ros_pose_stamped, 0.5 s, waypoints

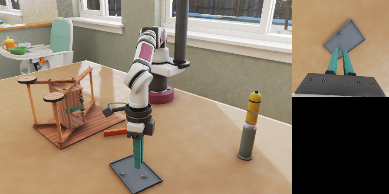R 462 343 813, 1 0 -100, -87 -50 -1, 14. Camera 865 758 1261, -66 -64 -40, -69 72 0
pose: {position: {x: 0.4624, y: 0.3425, z: 0.8126}, orientation: {x: -0.865, y: 0.502, z: -0.005, w: 0.002}}
gripper: {position: 0.0137}

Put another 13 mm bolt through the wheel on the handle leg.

pose: {position: {x: 0.4627, y: 0.3487, z: 0.7887}, orientation: {x: -0.873, y: 0.488, z: -0.002, w: 0.005}}
